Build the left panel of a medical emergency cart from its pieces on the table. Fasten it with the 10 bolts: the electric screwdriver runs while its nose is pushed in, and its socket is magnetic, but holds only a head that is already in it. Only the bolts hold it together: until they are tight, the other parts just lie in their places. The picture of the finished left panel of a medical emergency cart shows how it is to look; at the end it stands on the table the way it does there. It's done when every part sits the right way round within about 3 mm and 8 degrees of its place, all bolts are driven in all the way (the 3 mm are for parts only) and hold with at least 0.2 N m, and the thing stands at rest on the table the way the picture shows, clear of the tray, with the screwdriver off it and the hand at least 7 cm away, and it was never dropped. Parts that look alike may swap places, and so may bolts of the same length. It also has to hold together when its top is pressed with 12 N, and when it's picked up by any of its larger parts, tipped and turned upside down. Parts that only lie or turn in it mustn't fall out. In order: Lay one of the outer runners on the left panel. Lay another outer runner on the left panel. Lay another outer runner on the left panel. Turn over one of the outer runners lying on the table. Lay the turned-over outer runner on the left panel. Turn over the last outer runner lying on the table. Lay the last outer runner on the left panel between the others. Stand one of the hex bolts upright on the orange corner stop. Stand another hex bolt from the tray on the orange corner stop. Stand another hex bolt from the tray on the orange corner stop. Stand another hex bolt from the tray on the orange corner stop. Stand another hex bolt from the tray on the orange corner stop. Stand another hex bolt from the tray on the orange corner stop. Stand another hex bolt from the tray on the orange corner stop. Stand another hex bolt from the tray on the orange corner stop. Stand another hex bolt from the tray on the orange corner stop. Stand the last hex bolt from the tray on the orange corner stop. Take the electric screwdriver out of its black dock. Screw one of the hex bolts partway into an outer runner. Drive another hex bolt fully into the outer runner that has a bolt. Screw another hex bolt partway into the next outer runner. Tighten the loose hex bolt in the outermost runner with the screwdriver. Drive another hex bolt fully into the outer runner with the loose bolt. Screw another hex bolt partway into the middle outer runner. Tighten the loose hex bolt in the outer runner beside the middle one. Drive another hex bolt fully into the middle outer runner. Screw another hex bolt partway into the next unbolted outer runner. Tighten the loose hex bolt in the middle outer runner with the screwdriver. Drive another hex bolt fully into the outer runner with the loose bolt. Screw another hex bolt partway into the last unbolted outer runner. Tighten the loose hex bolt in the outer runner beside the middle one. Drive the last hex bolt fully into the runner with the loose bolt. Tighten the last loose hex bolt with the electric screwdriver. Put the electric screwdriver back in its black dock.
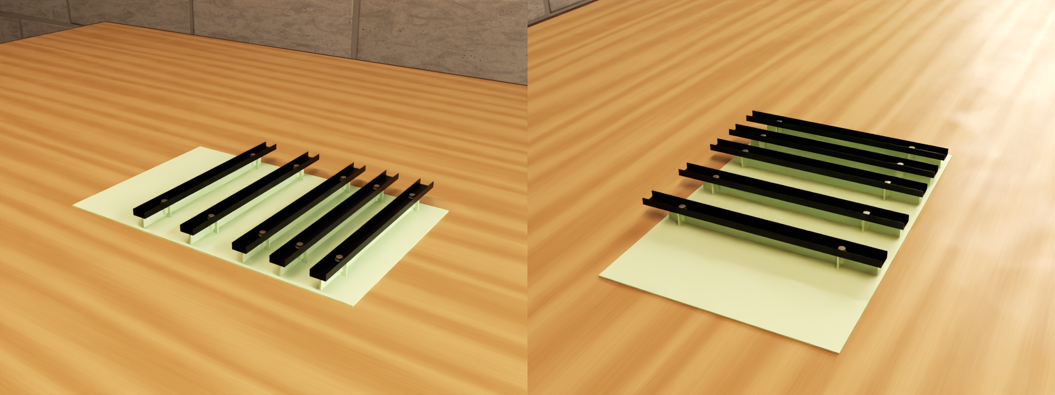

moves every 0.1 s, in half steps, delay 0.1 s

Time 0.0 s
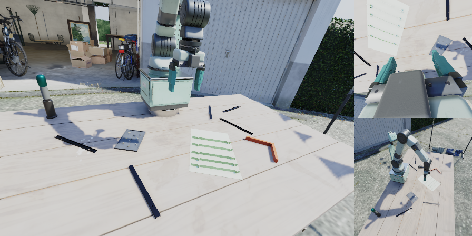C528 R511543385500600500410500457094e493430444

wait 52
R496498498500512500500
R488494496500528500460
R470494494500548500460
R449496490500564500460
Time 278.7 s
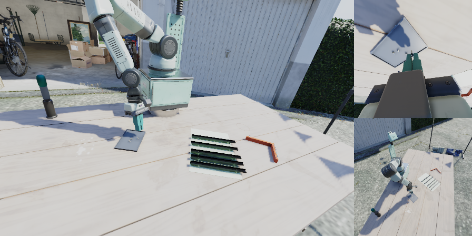C528 R468598402518598487545504589005e426467425

R520458487481424488500
R524466483484420487500
R527474478486420488500
R530478475487420491500
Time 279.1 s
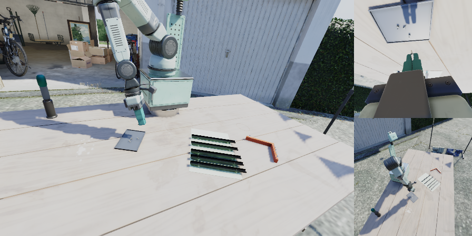C528 R472591399532594489496513599005e434459424

R533478474488420492500
R536480473490420493500
R538482472492422494500
R540486469493422496500
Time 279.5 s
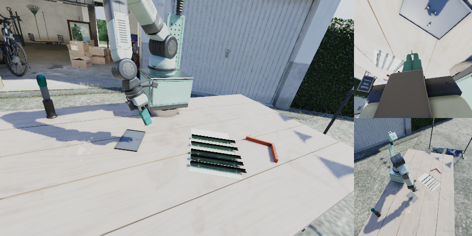C528 R481585392540591506435524572005e449456417

R543488468495420497500
R547490468496422500500
R552490468496424500500
R557490466496424503500
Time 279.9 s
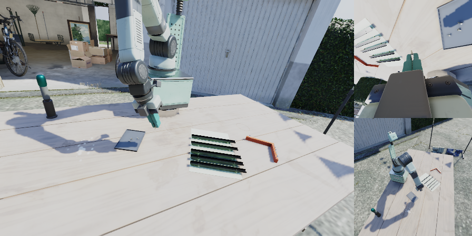C528 R489583386533592523408526528005e459457410

R564492465496422504500
R564492470495424506500
R564492474496426507500
R564494474496428509500
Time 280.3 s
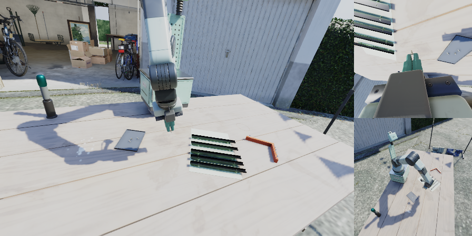C528 R505581378509593534409522464005e479461403

R569494474495428511500
R574496477495428511500
R579500481494428513500
R579500486493432514500
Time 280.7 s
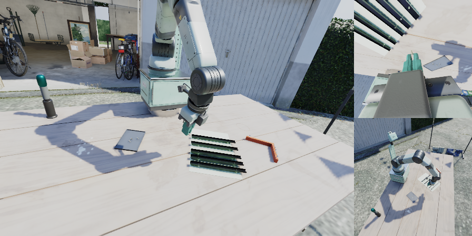C528 R521580372483594528441513421005e498466401

R584498488490434515500
R587500492490434515500
R585502496490434515500e581520521
R583502499487436516500
